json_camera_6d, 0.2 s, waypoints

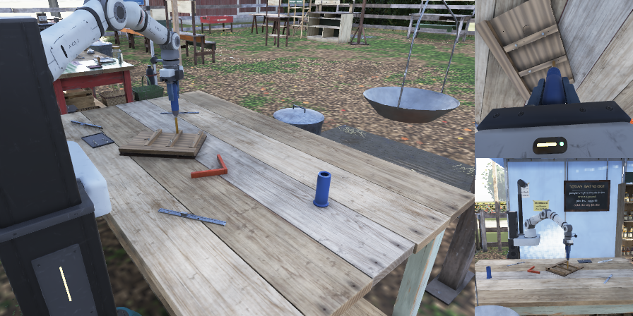R -269 -261 1404, 0 90 44, 38 -40 83, 32. Base. Camera 578, 0 -90 -44
{"arm": {"position": [-0.269, -0.261, 1.404], "rotation": [-0.925, -0.164, 0.344, 0.381, -0.405, 0.831], "gripper": 0.032}, "base": [0.000, 0.000, 0.000]}

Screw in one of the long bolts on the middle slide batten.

{"arm": {"position": [-0.269, -0.254, 1.407], "rotation": [-0.924, -0.164, 0.344, 0.382, -0.404, 0.832], "gripper": 0.000}, "base": [0.000, 0.000, 0.000]}
